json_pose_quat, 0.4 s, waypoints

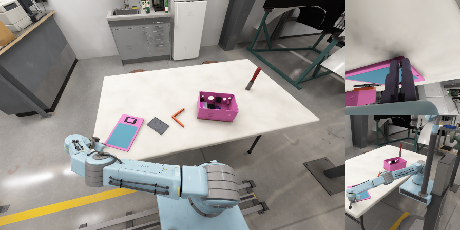R 500 521 781, 35 -31 -88, 66 75 0, 6. Base. Camera 14 165 1563, 61 -16 -78, -25 -97 0
{"arm": {"position": [0.500, 0.521, 0.781], "rotation": [0.226, 0.345, 0.907, -0.085], "gripper": 0.006}, "base": [0.000, 0.000, 0.000]}

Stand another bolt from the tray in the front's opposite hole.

{"arm": {"rotation": [0.225, 0.345, 0.907, -0.085], "gripper": 0.021}}
